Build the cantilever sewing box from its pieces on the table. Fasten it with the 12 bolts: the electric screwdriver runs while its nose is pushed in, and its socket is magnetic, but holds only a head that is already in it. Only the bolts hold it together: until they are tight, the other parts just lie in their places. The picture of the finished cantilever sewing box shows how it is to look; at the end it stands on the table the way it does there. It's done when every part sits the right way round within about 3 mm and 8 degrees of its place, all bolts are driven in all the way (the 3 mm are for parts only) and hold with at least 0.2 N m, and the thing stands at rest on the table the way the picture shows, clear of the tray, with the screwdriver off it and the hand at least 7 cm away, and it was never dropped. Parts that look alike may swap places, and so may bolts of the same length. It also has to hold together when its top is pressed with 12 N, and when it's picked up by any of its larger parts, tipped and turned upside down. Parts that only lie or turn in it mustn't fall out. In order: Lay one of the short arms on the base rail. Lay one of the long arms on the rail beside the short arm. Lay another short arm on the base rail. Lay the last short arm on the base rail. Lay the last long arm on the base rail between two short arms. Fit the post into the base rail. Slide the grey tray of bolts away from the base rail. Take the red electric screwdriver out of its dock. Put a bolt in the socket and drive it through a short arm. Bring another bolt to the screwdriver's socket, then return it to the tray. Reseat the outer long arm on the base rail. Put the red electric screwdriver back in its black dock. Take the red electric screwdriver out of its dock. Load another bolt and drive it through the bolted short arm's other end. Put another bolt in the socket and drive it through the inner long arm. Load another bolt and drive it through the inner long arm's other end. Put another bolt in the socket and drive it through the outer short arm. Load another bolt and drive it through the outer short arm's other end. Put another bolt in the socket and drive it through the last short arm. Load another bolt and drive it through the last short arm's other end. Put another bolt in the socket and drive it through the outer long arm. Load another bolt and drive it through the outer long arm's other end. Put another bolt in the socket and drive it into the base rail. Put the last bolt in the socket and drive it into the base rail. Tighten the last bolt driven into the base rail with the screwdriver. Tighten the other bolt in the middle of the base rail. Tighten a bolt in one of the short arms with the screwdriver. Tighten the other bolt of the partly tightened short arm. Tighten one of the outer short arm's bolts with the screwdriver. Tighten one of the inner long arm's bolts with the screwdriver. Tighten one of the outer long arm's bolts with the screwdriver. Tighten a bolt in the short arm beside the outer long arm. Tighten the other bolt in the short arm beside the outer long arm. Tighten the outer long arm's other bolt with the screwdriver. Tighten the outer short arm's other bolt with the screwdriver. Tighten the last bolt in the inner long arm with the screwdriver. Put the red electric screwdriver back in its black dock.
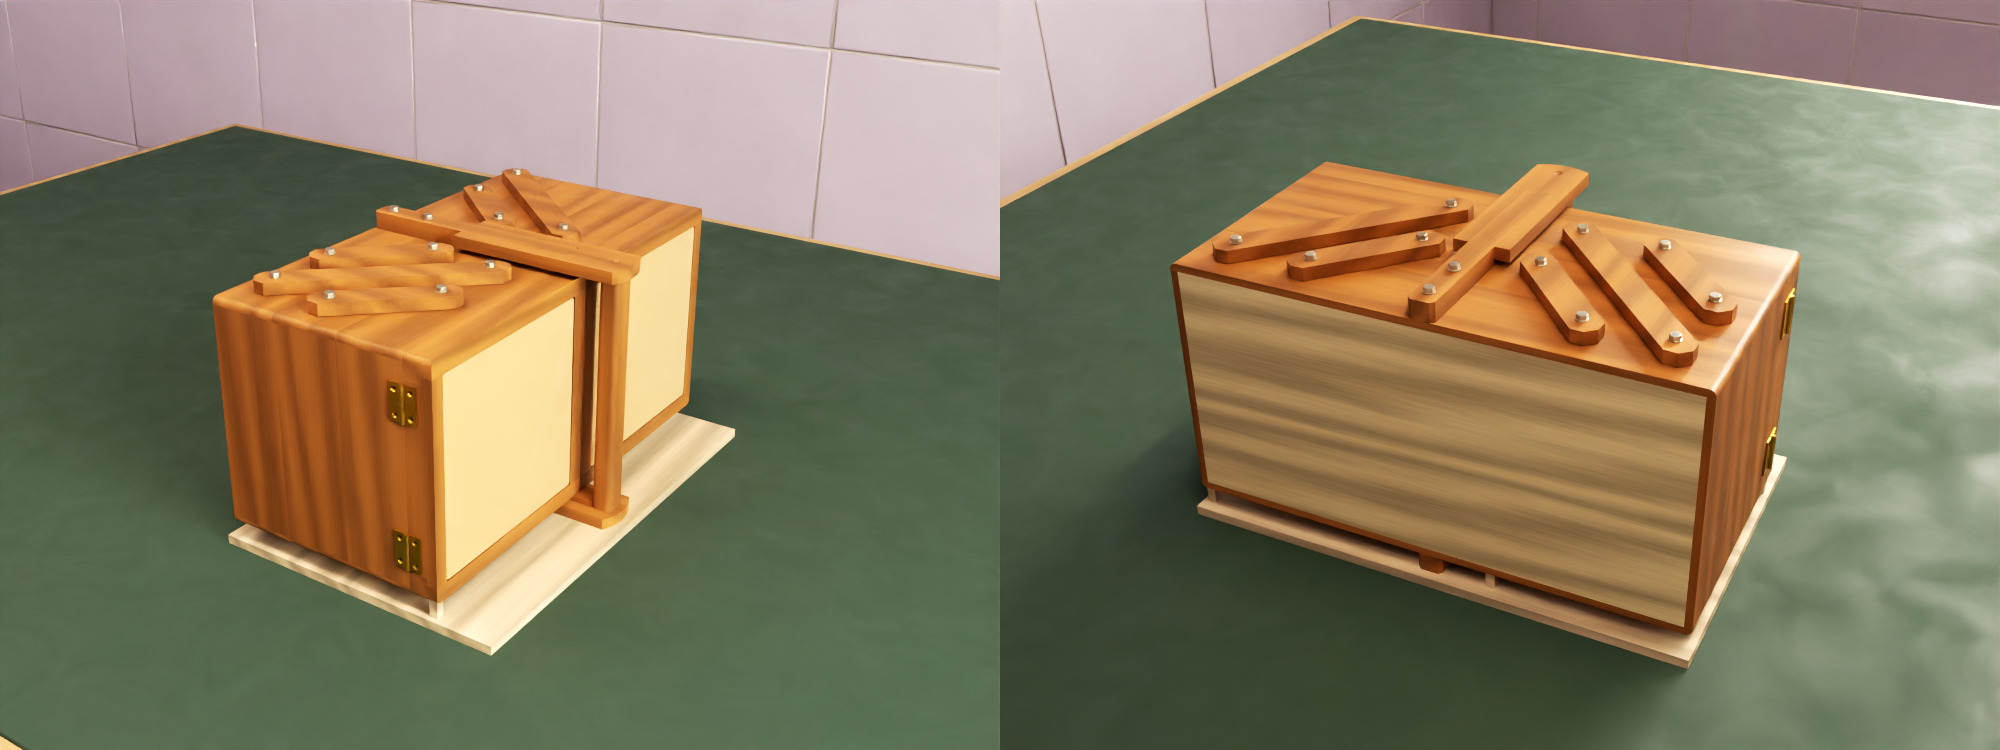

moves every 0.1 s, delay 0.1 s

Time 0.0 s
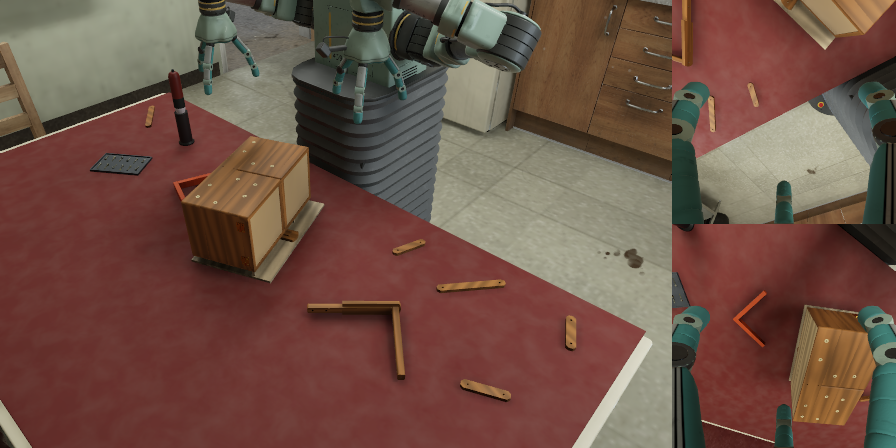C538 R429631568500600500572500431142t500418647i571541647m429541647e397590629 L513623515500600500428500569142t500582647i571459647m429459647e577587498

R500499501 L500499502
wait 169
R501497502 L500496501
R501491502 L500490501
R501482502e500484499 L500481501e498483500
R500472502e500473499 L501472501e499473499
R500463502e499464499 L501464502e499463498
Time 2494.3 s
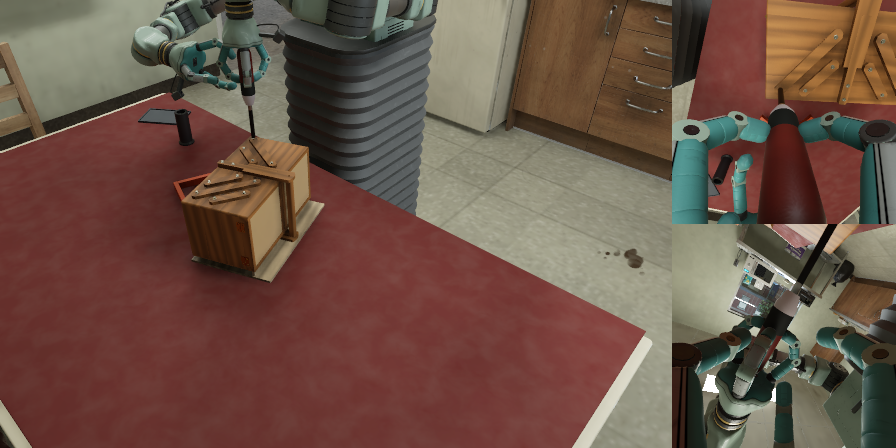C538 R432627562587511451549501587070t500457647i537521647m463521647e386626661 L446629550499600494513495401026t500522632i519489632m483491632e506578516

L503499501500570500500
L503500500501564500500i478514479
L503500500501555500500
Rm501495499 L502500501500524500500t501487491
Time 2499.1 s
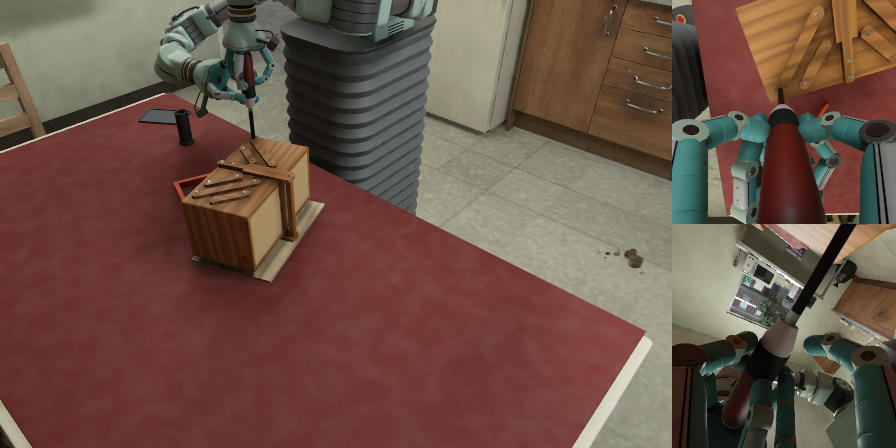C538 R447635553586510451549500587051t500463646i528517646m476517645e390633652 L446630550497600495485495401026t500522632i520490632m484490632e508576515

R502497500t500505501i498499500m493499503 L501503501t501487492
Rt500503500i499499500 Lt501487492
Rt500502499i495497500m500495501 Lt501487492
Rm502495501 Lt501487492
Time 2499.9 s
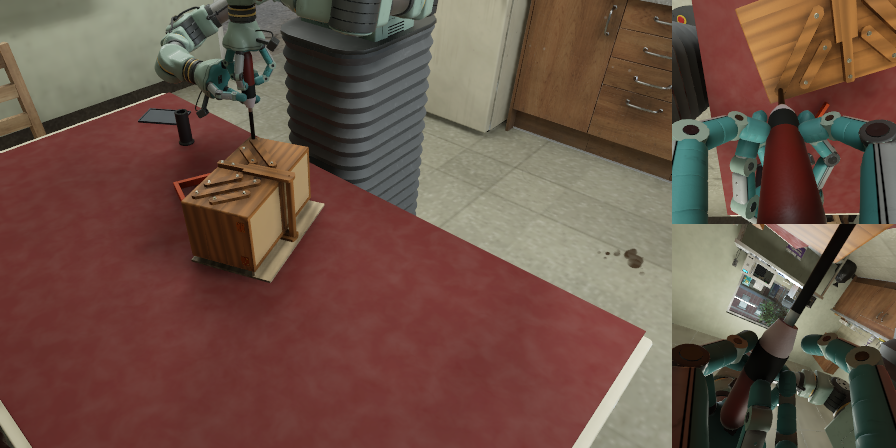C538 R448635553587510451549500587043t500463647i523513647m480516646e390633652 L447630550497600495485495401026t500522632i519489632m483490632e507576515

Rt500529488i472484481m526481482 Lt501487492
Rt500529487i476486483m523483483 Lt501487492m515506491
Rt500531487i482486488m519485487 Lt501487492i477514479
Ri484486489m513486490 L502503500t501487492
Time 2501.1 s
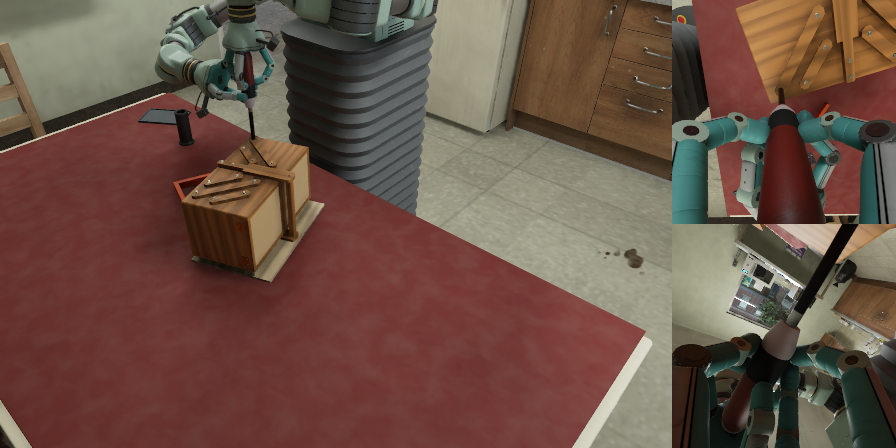C538 R448635553587510451549500587022t500468646i510508641m494510641e390633652 L446631550497600495485495401026t500522631i519489631m483490632e507576515

Ri486482487 Lt501487492
Rt500530486 Lt501487492i477515479
Ri487482489m509485492 Lt501487492i478516478m518504490
R501498501t500532485i488482489m508485492 Lt501487492i481515482
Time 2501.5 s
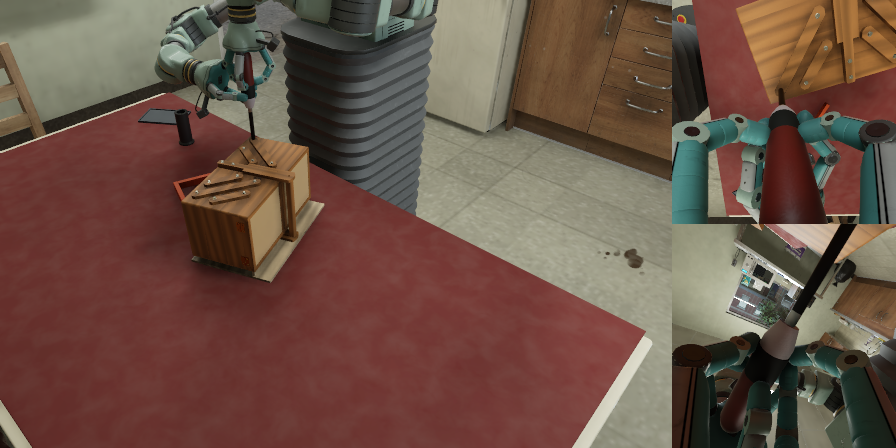C538 R448635553587510451549500587022t500467647i510507640m494509640e390633652 L447631550497600495486495401027t500522631i517488631m481491632e507576515

Lt501487492m517504490
Rm508485492 Lt501487492
L501503500t501487492
Ri489481489m507485493 Lt501487492
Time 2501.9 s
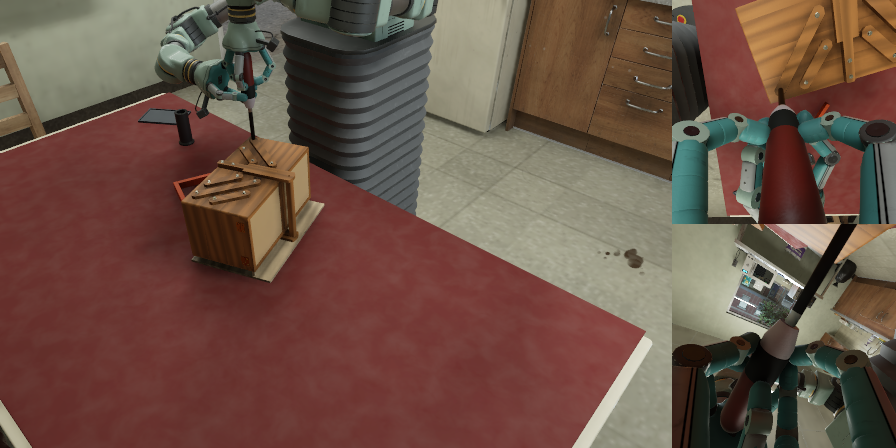C538 R448635553587510451549500587022t500467647i510507641m493509641e390633652 L446631550497600495485495401027t500522631i518488631m482491632e507576515

Lt501487492m517504490
Rt500531486i488483489m507487493 L501502500t501487492
Rt500515495i494493496m504494497 L501500500t501487492
R502497501t500499500i499500500m501500500 L501498500t501487492
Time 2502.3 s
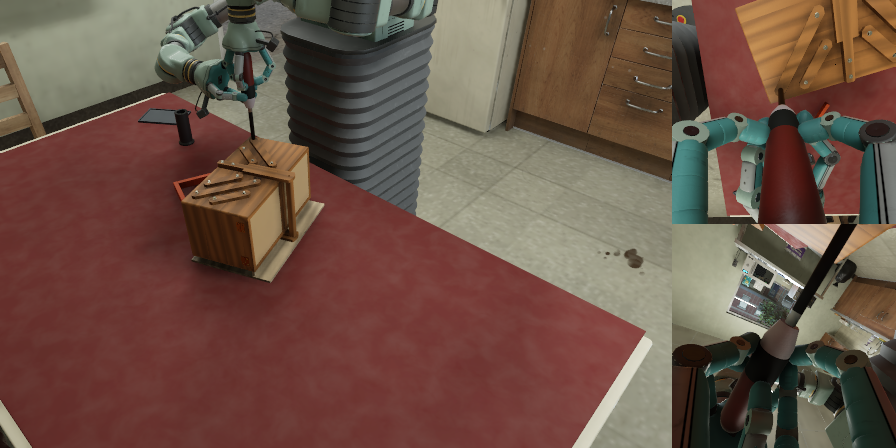C538 R448635553587510451549500587022t500467647i510507641m493509641e390633652 L446631550497600495485495401027t500522631i518488631m482491632e507576515

Rt500498500i501500500m499500500 L502497500
R501497501t500501500
R501498500t500501500i501500500m499500500 L502498500i480515482m517504491
R501498500t500499499i503501500m497501500 Li480515481
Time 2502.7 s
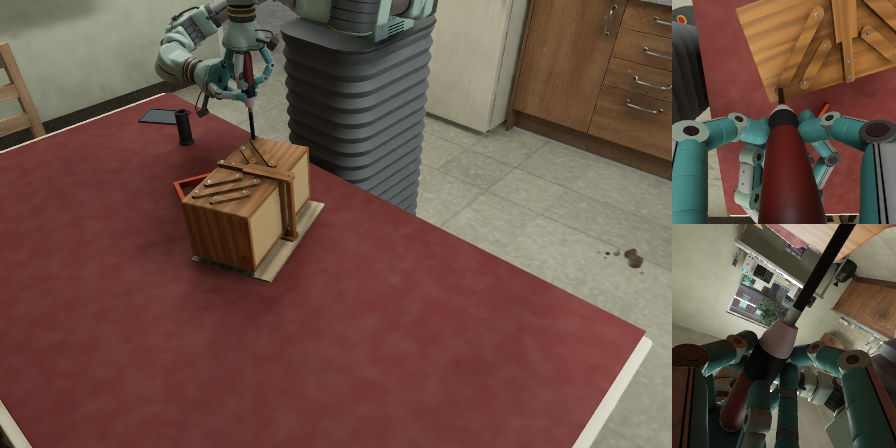C538 R448634553587510451549500587026t500463647i511508641m492510642e390633652 L446630550497600495485495401027t500522632i518489631m482491632e507576515

Rt500489499i520510503m477510503
Rt500484499i529515504m467514504 Lm517503490
Rt500489500i523512504m474511504
Rt500499500i511506502m482506502 Li480515482
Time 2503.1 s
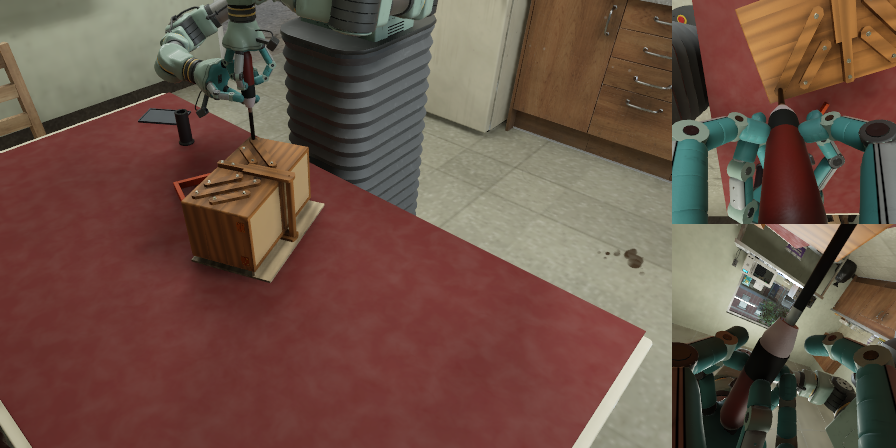C538 R448634553587510451549500587063t500451646i531518645m472520645e390633652 L446630550497600496485495401026t500522632i519489631m483490632e508576515

Rt500506500m493501501
Rt500507500m499499500 Li480515481
Rm502499500 Li479515481
Rm502499500
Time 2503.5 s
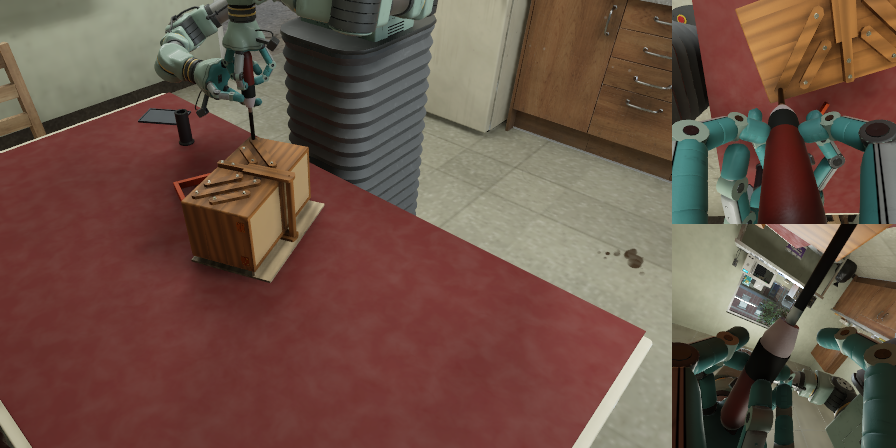C538 R448634553587510451549500587072t500456646i537522646m461522646e390633652 L447630550497600495485495401026t500522632i519489631m483490632e508576515

hold
hold
Li480515482
hold
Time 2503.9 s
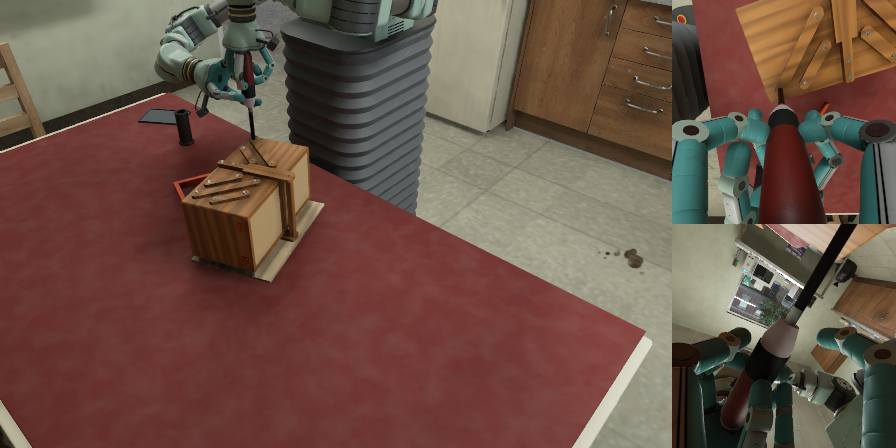C538 R448634553587510451549500587070t500457646i537522646m463522646e390633652 L447630550497600495485495401026t500522632i519489631m483490632e508576515

Li480515481
hold
hold
hold
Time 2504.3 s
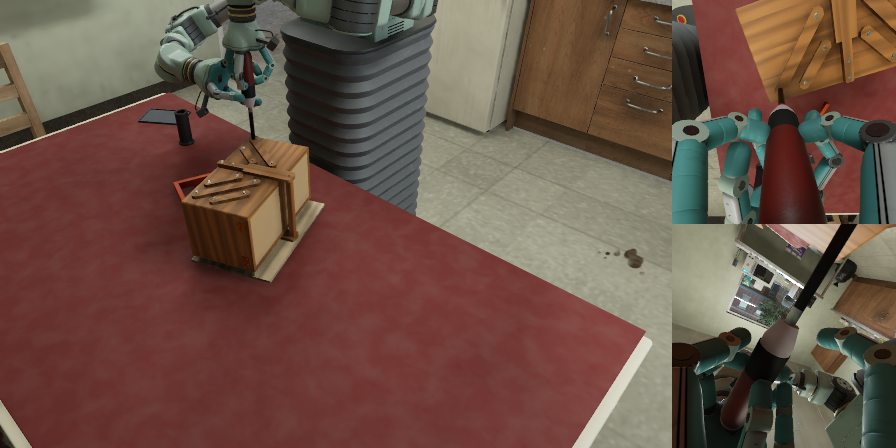C538 R448634553587510451549500587070t500457646i537522646m463522646e390633652 L446630550497600495485495401026t500522632i519489631m483490632e508576515

hold
hold
hold
hold
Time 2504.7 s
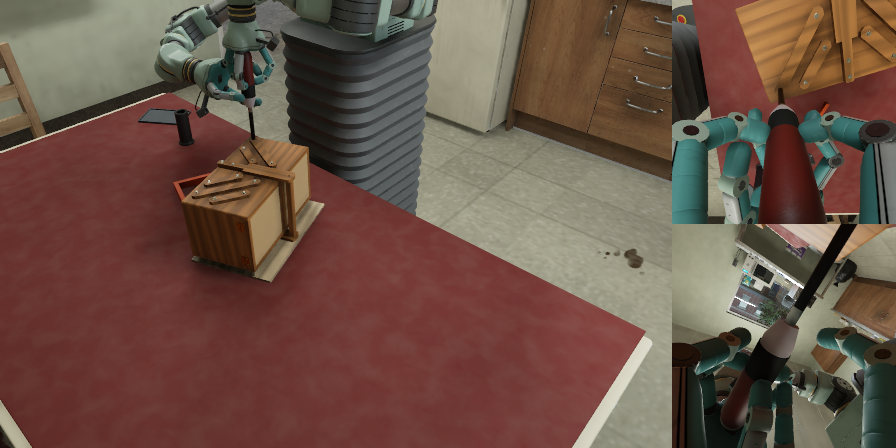C538 R448634553587510451549500587070t500457646i537522646m463522646e390633652 L446630550497600495485495401026t500522632i519489631m483490632e508576515

hold
hold
hold
hold
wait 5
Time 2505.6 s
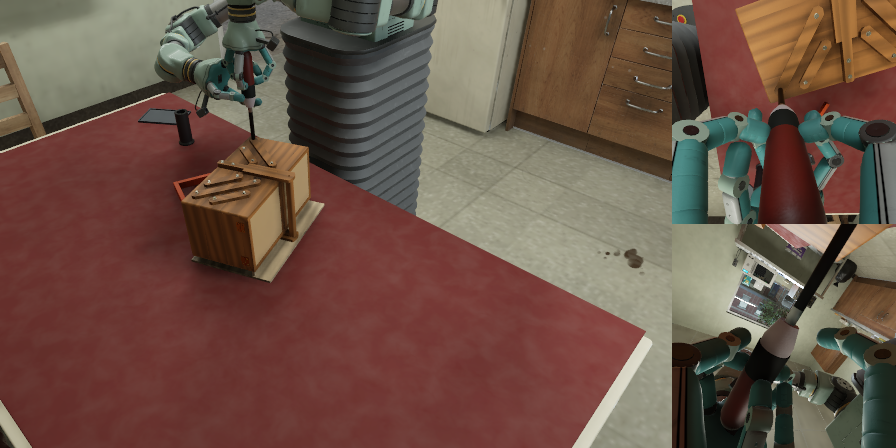C538 R448634553587510451549500587070t500457646i537522646m463522646e390633652 L447630550497600495485495401026t500522632i519489631m483490632e508576515

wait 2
Lt501486491
Lt501486491
Li480516482m516504491
hold
Lt501486491
Lt501486491
Lt501486491
Lt501486491
Lt501486491
Lt501486491
Lt501486491
Lt501486491
Lt501486491
Lt501486491
Lt501486491
Lt501486491
Lt501486491
Lt501486491
Lt501486491
Lt501486491
Lt501486491
Lt501486491
Lt501486491
Lt501486491
Lt501486491
Lt501486491
Lt501486491
Lt501486491
Lt501486491
Lt501486491
Lt501486491
Lt501486491
Lt501486491
Lt501486491
Lt501486491
Lt501486491
Lt501486491
R500498501 L501498501t501486491
R495497504 L502496501
R488494508 L502493501t501486491e498501500
R475491516 L502486501
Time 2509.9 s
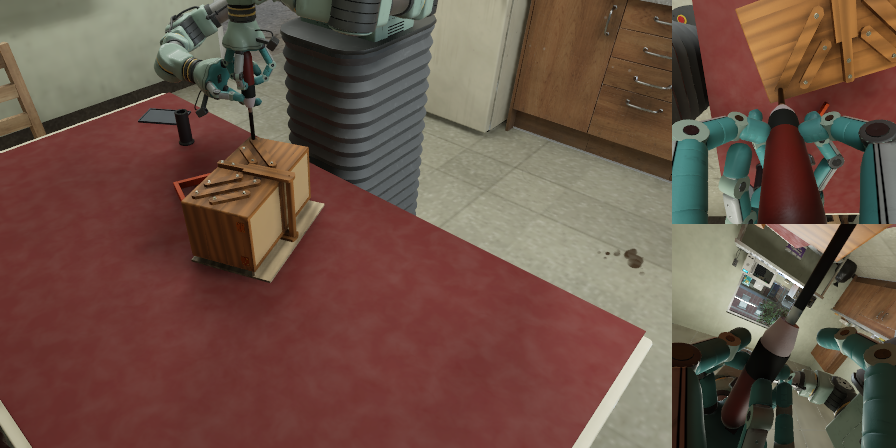C538 R447634553587510451549500587070t500457646i537522646m463522646e390633652 L447630550497600496485495401026t500522632i519489632m483490632e508576515

R463488523 L502480501t501486490i478517479m515504490
R452486529 L501478501t501486490i478516479
R448486531 L501481499t501486490i480515482
R451485523500501501500 L500485491500502500500t501486490i480515483
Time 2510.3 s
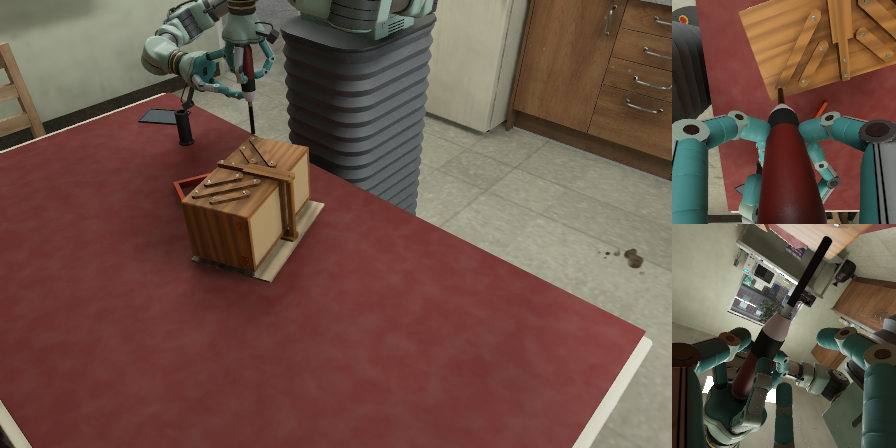C538 R436631560586510451550500587070t500457646i537522646m463522646e388629658 L447626550497600496485495401026t500522632i520490632m484490632e508574515

R460485509501503502500 L499487479500504500500t501486490i479515482
R478485485502505503500 L499489462500507499500t501486490i479515481
R495486464503507504500 L500489448501509499500t501486490
R509487448503509505500 L502489437501511499500t501486490i479515482
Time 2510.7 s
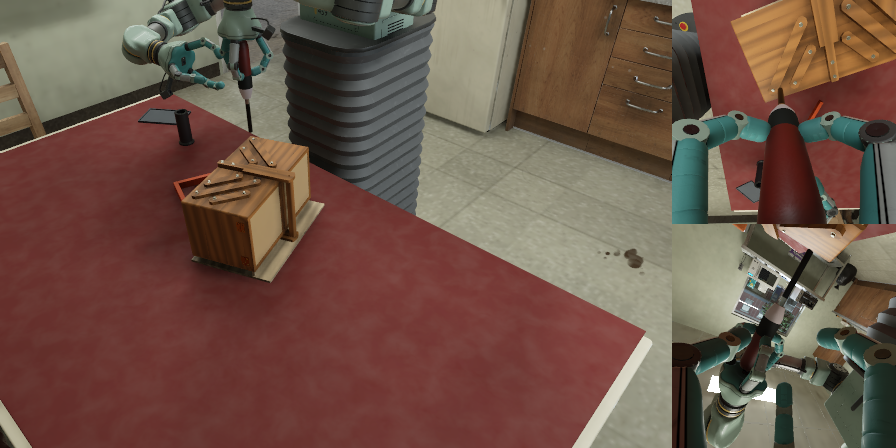C538 R424627562585512448552500585070t500457646i537522646m463522646e385624663 L446622544497600496481495402026t500522632i520490632m484490632e509571515

R517487440503510505500 L503490432501511500500t501486490m514505491
R520488437503511505500 L505491431500512500500t501486490i479515481
R522488437502512504500 L506492431500512500500t501486490
R522490438501513503500 L508492430499512500500t501486490i478515481
